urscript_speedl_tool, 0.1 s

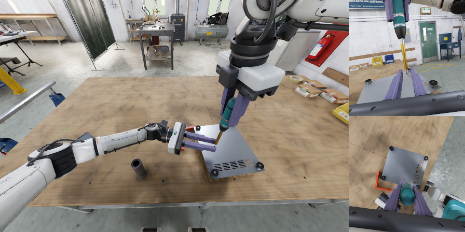R 161 246 241, 13 99 4, 27 0 -96, 33. L 151 405 242, 97 0 -25, -25 0 -97, 25. Base. Head 0 45. Camera 552, 0 71 71, 100 0 0

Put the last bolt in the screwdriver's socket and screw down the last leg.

speedl(in_tool([0.009, 0.000, -0.053, 0.00, 0.00, 0.00]), a=5) # right
rq_move(254) # right
speedl(in_tool([-0.001, 0.001, -0.046, 0.00, 0.00, 0.00]), a=5) # left
rq_move(204) # left
set_base([0.000, 0.000, 0.00])
set_head([0.00, 0.00])
